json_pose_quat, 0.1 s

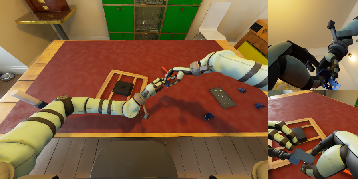R 448 -175 174, -42 51 -75, 85 52 -12, 9, tips 14 24 104, 13 54 105, 5 38 53. L 425 -140 186, 50 -85 -17, -21 8 -98, 20, tips 13 -23 104, 18 -56 105, 3 -55 105. Base. Head 0 46. Camera 169 -2 539, 55 0 -84, 0 -100 0
{"right": {"position": [0.448, -0.175, 0.174], "rotation": [0.334, -0.476, -0.805, -0.120], "gripper": 0.009, "thumb": [0.014, 0.024, 0.104], "index": [0.013, 0.054, 0.105], "middle": [0.005, 0.038, 0.053]}, "left": {"position": [0.425, -0.140, 0.186], "rotation": [0.124, -0.252, 0.723, -0.631], "gripper": 0.020, "thumb": [0.013, -0.023, 0.104], "index": [0.018, -0.056, 0.105], "middle": [0.003, -0.055, 0.105]}, "base": [0.000, 0.000, 0.000], "head": [-0.002, 0.802]}

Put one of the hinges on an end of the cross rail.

{"right": {"position": [0.448, -0.175, 0.175], "gripper": 0.000, "thumb": [0.014, 0.036, 0.101], "index": [0.015, 0.042, 0.101], "middle": [0.005, 0.037, 0.053]}, "left": {"position": [0.430, -0.146, 0.185], "rotation": [0.124, -0.253, 0.724, -0.630], "thumb": [0.013, -0.023, 0.105], "index": [0.018, -0.055, 0.105], "middle": [0.003, -0.056, 0.105]}, "base": [0.000, 0.000, 0.001], "head": [-0.004, 0.802]}
